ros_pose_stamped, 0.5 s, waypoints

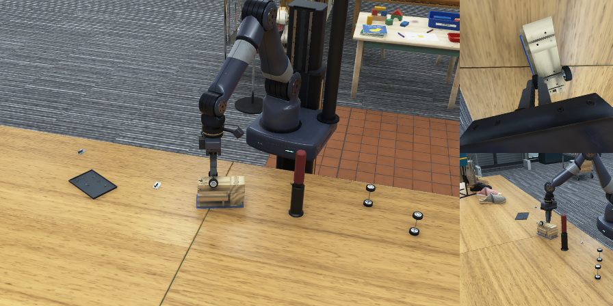R 533 -39 103, 10 6 -99, 87 48 12, 9. Base. Camera 1893 699 1120, -76 -38 -53, -45 89 1
pose: {position: {x: 0.5328, y: -0.0393, z: 0.1026}, orientation: {x: 0.507, y: 0.860, z: 0.051, w: 0.030}}
gripper: {position: 0.0091}
base: {forward: 0.0000, left: 0.0000, turn_left: 0.000}

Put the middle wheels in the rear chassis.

pose: {position: {x: 0.5360, y: -0.0375, z: 0.0986}, orientation: {x: 0.507, y: 0.861, z: 0.040, w: 0.024}}
gripper: {position: 0.0003}
